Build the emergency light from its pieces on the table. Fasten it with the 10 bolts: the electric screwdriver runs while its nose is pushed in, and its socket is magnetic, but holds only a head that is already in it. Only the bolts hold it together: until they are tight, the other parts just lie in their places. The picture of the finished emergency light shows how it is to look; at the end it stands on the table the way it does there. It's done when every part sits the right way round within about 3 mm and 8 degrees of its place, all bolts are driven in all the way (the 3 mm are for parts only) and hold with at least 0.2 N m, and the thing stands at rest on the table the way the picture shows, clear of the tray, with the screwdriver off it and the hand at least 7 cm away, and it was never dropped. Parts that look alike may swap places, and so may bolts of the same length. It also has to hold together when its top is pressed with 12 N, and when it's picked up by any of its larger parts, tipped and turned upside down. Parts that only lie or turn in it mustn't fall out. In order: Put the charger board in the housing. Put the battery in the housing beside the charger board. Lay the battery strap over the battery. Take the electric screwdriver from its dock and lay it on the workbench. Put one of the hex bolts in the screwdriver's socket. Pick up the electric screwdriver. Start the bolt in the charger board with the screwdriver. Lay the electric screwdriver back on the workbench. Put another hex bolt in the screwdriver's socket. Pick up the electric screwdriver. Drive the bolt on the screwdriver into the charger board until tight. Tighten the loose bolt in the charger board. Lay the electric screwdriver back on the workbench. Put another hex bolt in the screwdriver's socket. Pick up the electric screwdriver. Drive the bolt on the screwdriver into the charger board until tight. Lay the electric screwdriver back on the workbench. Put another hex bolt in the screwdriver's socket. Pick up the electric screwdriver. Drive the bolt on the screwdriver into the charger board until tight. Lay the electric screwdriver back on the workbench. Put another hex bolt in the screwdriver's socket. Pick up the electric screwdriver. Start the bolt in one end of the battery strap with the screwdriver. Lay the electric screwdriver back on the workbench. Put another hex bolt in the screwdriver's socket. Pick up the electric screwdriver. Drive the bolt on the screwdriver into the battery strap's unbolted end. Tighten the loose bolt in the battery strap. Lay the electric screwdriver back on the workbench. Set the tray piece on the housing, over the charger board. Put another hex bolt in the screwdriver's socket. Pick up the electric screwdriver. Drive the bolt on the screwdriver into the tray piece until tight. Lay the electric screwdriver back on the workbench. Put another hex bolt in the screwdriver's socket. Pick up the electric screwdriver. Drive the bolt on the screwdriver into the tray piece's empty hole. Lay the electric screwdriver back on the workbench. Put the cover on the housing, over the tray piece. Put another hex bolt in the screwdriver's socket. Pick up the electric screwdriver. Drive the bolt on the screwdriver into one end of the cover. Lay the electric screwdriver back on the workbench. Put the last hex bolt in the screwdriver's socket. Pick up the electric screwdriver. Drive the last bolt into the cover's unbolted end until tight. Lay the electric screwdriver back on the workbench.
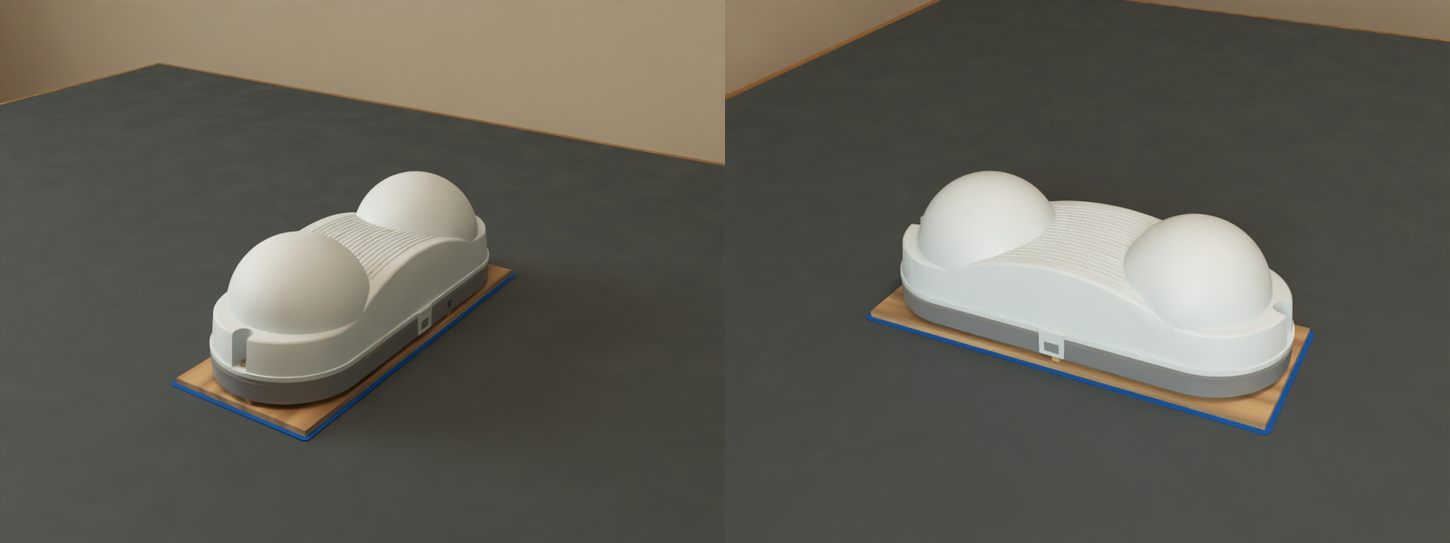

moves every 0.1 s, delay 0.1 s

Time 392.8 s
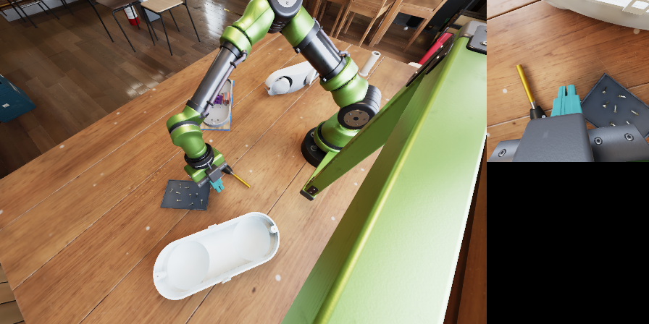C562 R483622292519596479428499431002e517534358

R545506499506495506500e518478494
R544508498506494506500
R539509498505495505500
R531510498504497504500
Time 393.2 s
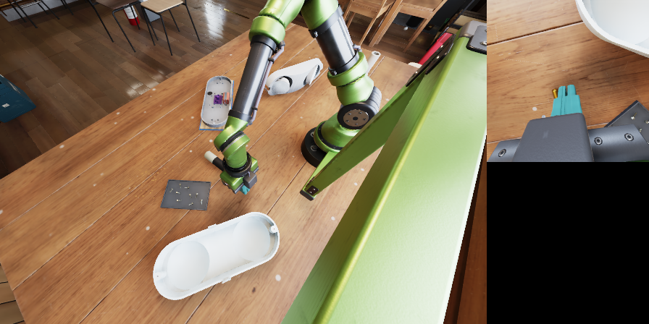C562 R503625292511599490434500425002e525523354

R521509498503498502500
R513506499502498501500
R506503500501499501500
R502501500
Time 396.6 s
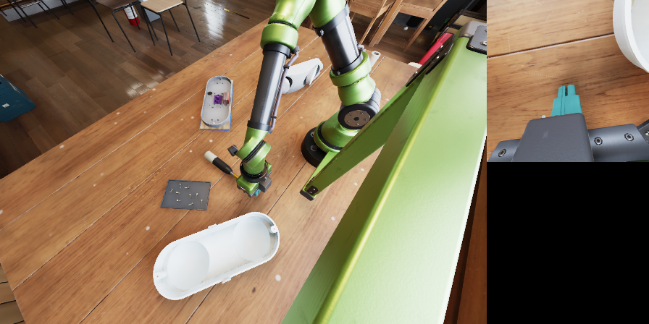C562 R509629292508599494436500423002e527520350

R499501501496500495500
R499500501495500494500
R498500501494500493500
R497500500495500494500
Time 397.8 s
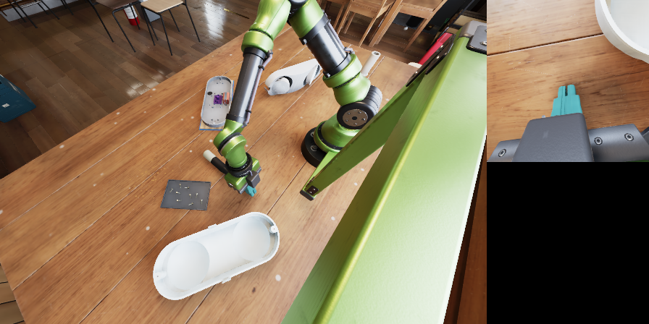C562 R506629292525595480437500423002e521530360

R502500505
R502501506500500500500
R502501505
R502500505499500499500
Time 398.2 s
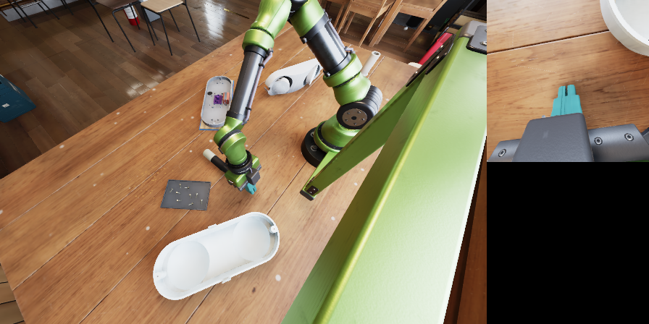C562 R507629293525595480437500422002e522530362

R501500504499500498500
R500500503498500497500
R499499503497500497500
R498499502497500496500
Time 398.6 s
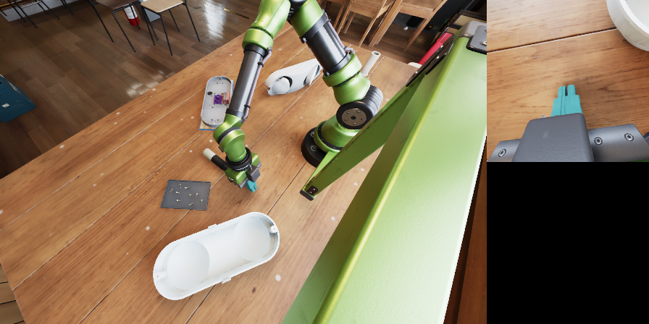C562 R507629295528593478437500422002e522531364

R498499501496500495500
R498498501496501494500
R499498501496501495500
R499498501497500496500
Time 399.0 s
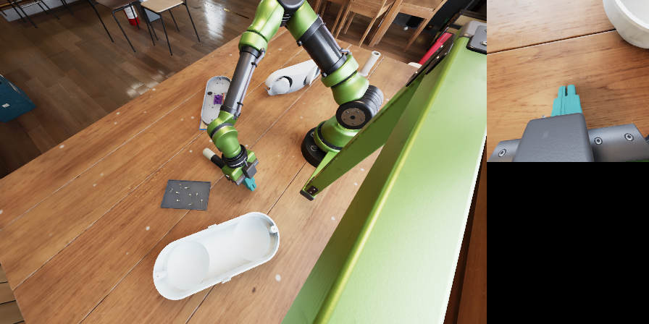C562 R507628295535589472437500423002e521536368

R500498500
R501499499499500499500
R502499498499500499500
R503499498
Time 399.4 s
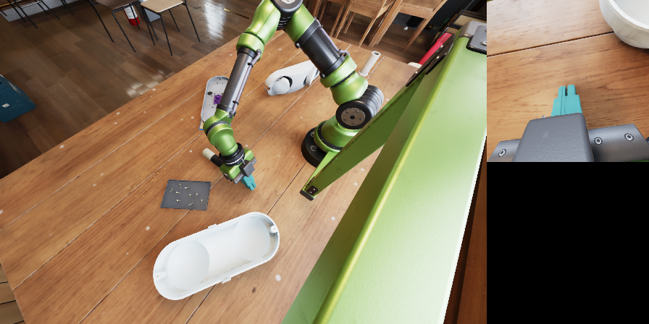C562 R507628296538587469437500423002e521538370

R502499498
hold
hold
hold
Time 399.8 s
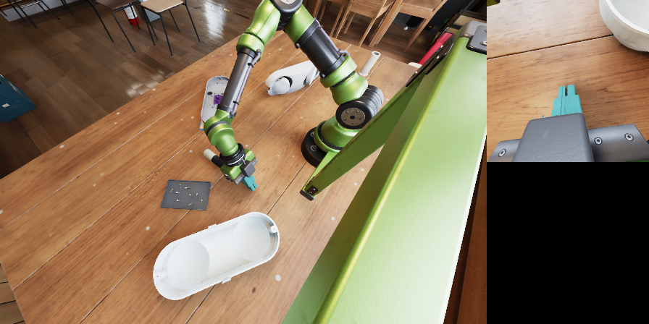C562 R507627295539587469437500423002e520538370

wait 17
R500500500499500500518
hold
hold
hold
hold
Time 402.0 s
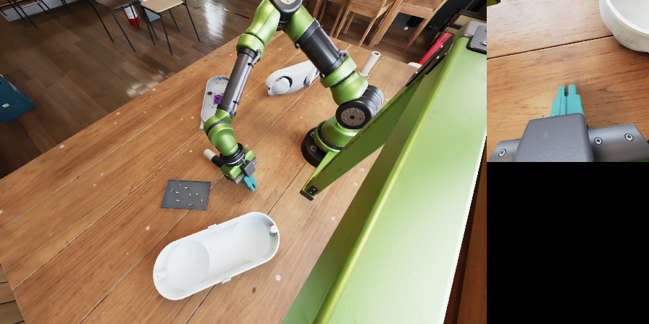C562 R507627295539586468437500423011e521538370

hold
hold
hold
hold
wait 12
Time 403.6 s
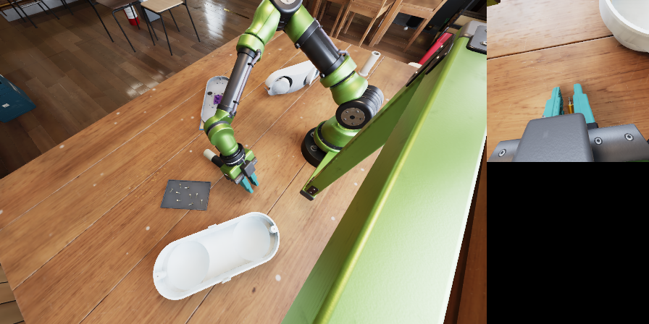C562 R507627295539586468437500423020e521538370

hold
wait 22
R499498501
R497494502
R495489503501500499500
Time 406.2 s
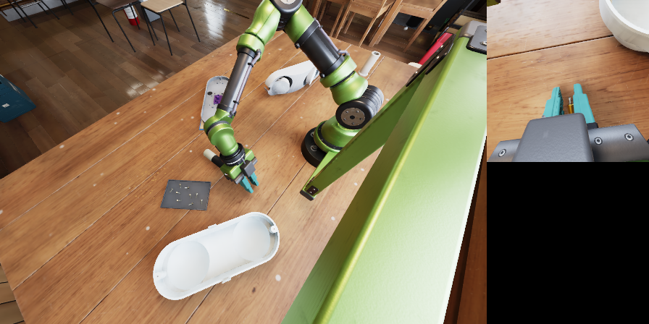C562 R507627295539586468437500423020e521538371

R493484505501501499500
R491481507502505497500
R491480509504509494500
R491482509507514490500
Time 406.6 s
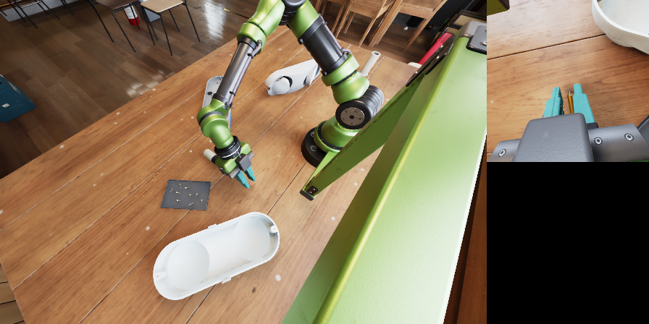C562 R504620297540586468434503425020e523535371

R491485509510519486530e499496494
R491487508512522484500
R491489509514524483500
R491492509514524483500
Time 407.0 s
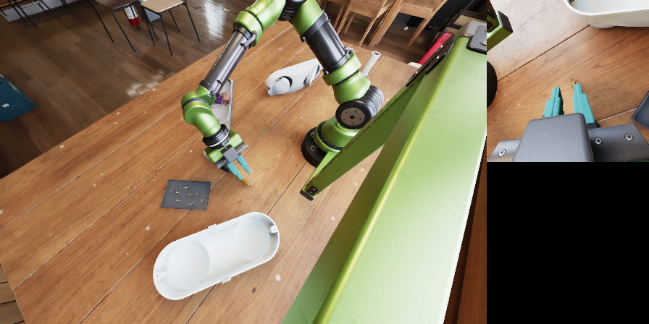C562 R500613301547582468419526447023e524532368

R491494508514523483500
R491495508515523483500
R491495509515523483500
R491496509516523483500
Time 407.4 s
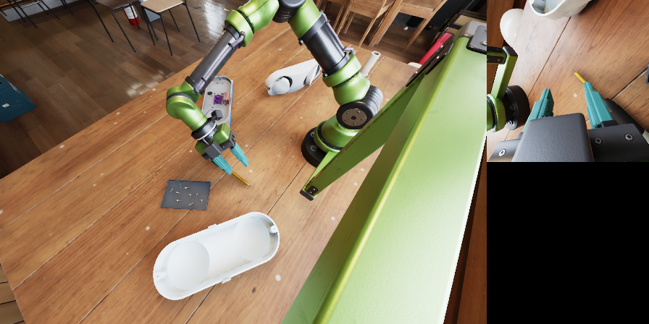C562 R496610305557575467418556488050e521532364

R491498508516522483500
R491499508516522483500
R490500508517522482500
R490501508517522482500
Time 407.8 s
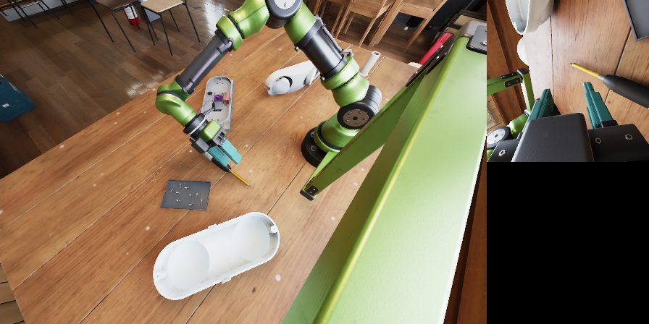C562 R491608309564568463439573530050e518534360

R490502508517521483500
R490502508517520483500
R490503508518520482500
R490506508518521482500
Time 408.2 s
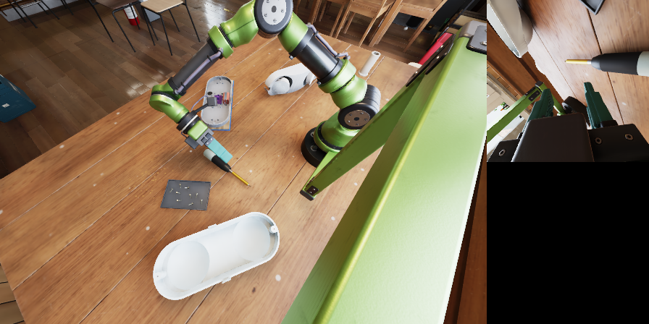C562 R487609313568560458475573564050e514539357

R490507507518520483500
R489508508518520483500
R488510508519520482500
R488511508519519482500
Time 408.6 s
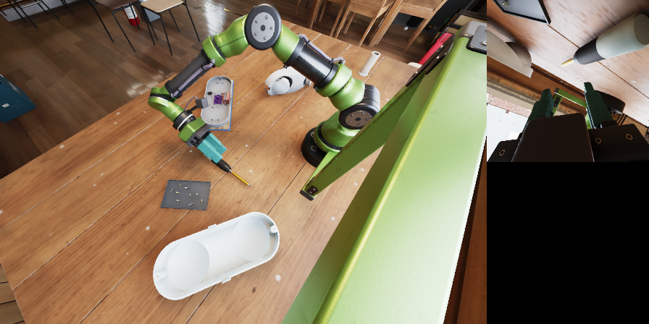C562 R482612316570553452517552583050e509544355

R489512508518519482500
R490513508517518484500
R491514507515515486500
R492512505512512489500
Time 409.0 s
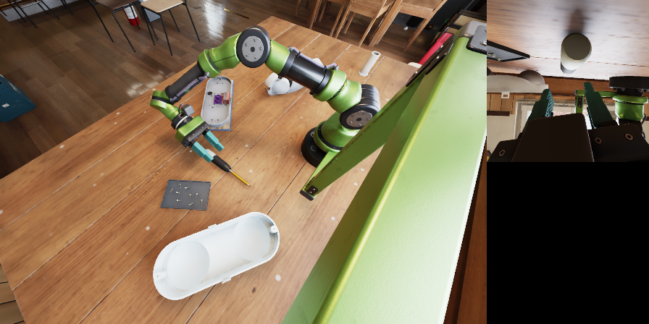C562 R477617320569548446552519583050e506552353

R495509504508508492500
R497505502504504496500
hold
R500501500
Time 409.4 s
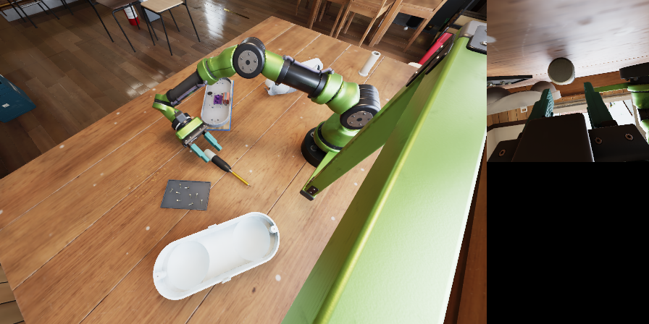C562 R475621322568547444564500577050e504557352

R500501500500500500500
R500500500
hold
hold
hold
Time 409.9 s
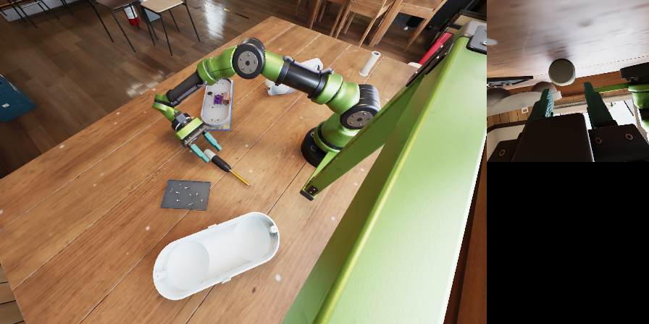C562 R475621322568547444564500577050e504557352

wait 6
R503503498
R506507496
R508510493
R510513491
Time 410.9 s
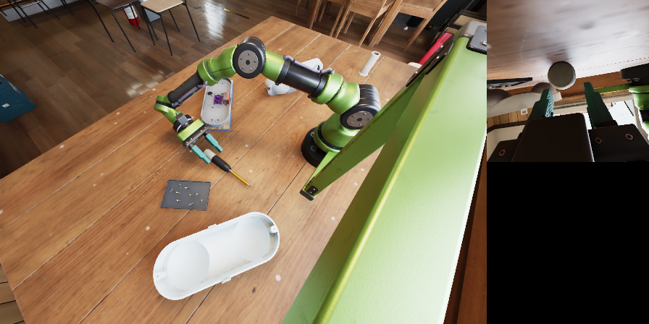C562 R476623321568547444564500577050e504557352

R511512491
R510510492
R507506494
R505503496
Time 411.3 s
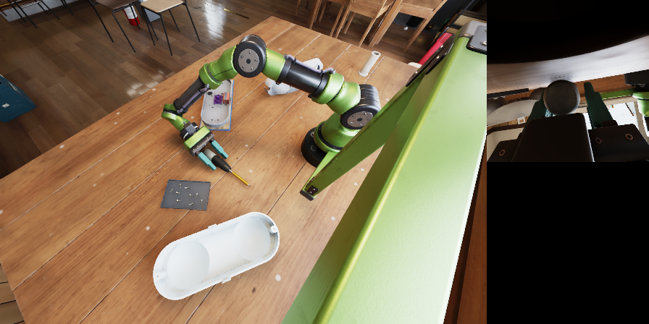C562 R480628317568547444564500577050e504555351

Re501499503
hold
hold
R500500500500500500460
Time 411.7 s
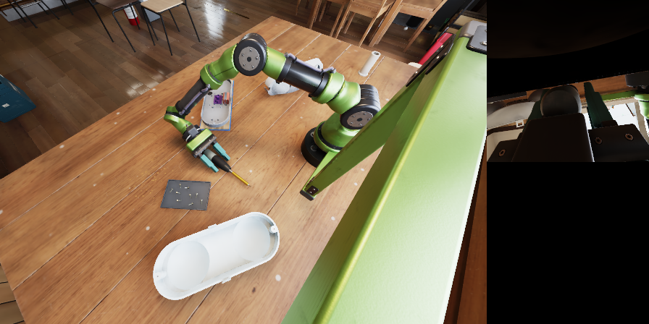C562 R482629316568547444564500577050e504555351

R500500500500500500460
R500500500500500500460
hold
hold
